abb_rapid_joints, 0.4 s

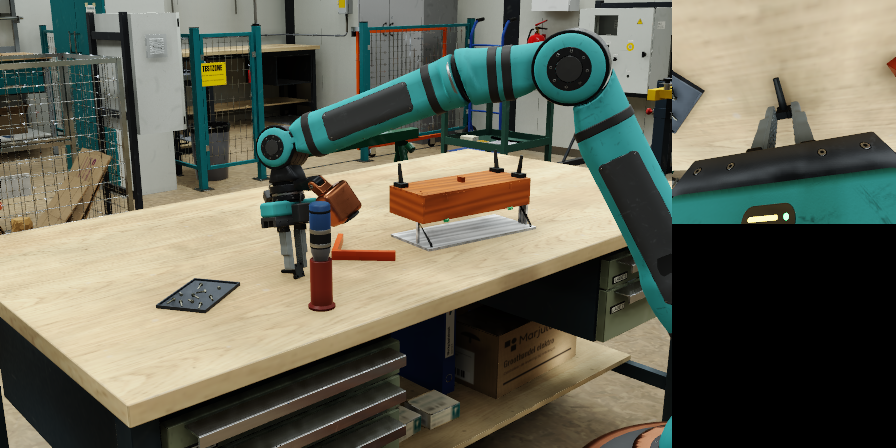R joints -35 23 88 10 79 -157, 665 472 29, -24 6 -97, 14 -99 -9, 21. Camera -587 1229 505, 80 -54 -26, -57 -82 -2
MoveAbsJ [-35.1,23.1,88.5,10.1,78.5,-157.0], vmax, fine, tool0;
g_MoveTo 20.8;

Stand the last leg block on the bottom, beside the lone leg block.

MoveAbsJ [-35.0,22.4,87.4,10.2,80.1,-155.4], vmax, fine, tool0;
g_MoveTo 0.3;
